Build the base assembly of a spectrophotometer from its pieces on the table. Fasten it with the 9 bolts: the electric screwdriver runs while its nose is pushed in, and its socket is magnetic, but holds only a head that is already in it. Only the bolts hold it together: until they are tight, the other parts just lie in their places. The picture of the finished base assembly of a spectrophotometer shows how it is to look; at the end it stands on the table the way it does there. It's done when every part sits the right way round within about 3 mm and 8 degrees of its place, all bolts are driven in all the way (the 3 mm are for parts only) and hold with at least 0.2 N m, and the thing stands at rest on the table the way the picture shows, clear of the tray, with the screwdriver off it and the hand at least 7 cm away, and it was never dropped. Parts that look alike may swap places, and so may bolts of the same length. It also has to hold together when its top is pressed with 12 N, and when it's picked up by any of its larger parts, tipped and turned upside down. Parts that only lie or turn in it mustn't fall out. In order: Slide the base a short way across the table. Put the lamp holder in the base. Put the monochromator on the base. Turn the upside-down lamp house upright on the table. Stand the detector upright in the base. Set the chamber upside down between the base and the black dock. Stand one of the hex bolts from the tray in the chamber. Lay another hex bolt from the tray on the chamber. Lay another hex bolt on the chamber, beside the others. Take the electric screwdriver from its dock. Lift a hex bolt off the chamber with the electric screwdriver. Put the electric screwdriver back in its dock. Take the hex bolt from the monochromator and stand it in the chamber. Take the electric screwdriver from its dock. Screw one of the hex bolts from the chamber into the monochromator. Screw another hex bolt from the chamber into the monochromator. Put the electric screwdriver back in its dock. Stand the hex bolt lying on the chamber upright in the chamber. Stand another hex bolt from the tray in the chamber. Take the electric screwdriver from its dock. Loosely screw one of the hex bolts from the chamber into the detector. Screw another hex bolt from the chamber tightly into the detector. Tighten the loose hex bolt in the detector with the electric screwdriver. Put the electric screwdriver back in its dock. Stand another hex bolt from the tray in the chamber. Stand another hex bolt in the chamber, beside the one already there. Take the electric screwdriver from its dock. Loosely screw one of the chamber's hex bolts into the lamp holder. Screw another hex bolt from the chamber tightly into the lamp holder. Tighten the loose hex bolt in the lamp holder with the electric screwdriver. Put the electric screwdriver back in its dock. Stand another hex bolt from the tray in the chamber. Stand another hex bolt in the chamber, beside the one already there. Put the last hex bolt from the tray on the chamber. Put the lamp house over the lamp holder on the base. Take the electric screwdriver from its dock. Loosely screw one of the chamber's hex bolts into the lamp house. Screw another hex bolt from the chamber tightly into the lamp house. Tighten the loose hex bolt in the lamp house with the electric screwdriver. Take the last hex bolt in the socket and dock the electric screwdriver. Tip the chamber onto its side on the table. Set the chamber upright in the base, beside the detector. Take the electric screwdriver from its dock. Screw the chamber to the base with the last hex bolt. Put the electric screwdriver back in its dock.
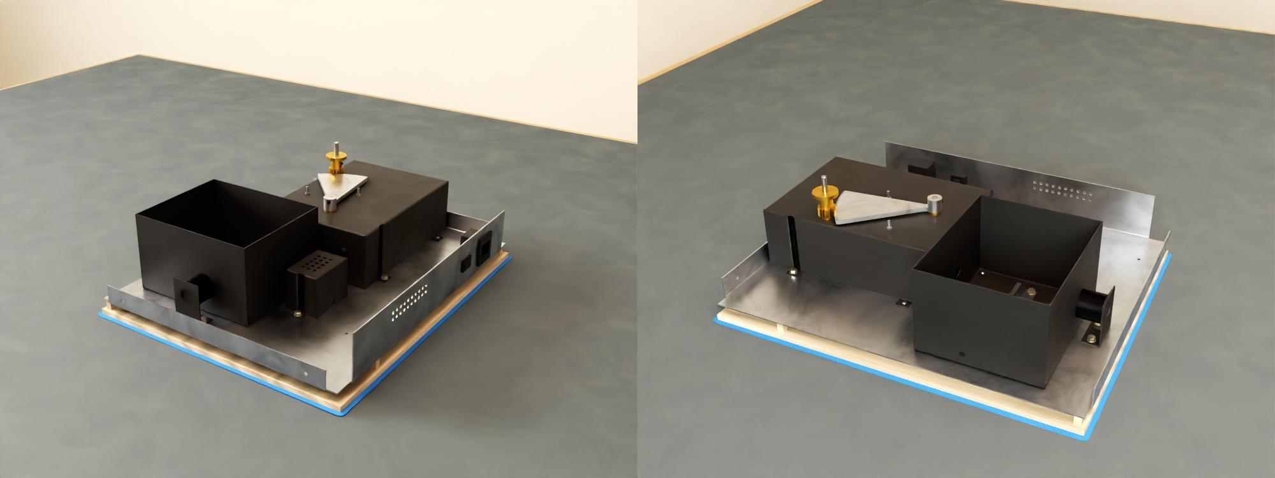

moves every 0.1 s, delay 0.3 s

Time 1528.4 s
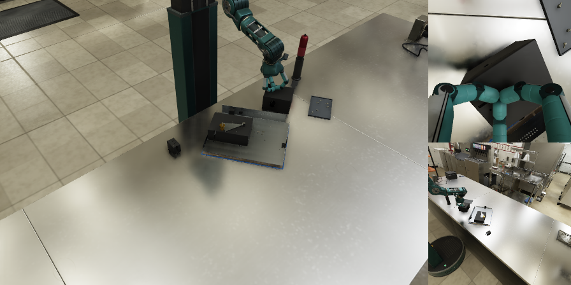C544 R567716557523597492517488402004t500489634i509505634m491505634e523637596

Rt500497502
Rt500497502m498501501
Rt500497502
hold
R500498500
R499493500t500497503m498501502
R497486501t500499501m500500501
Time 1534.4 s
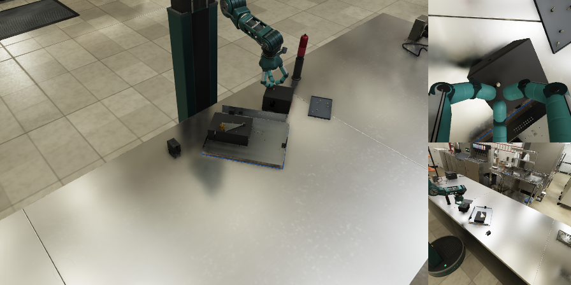C544 R566709558523597492520487403013t500485636i513507636m487508636e520639599

R518497499492472497500
R519495499492469497500
R519494500492468498500t500499500
R519493501493467499500
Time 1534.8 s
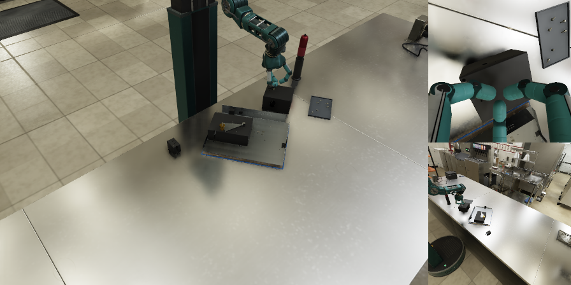C544 R572708557530595490548477415013t500485636i513507636m487508636e523638599

R519492501494467500500
R519491501494467501500
R519491500494467501500
R519491500494467501500
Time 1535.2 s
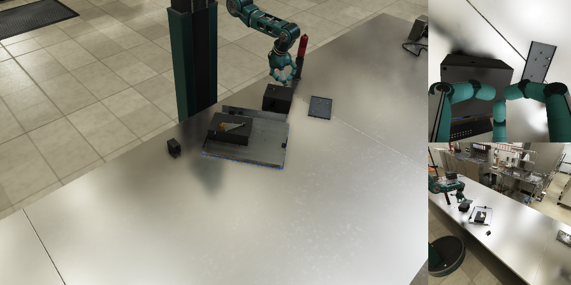C544 R580705557535594497581468451014t500484636i513507637m487508636e529636597

R518491500494467501500
R519491501494467501500
R519491501494467501500i501501500m499501500
R519490500493467501500
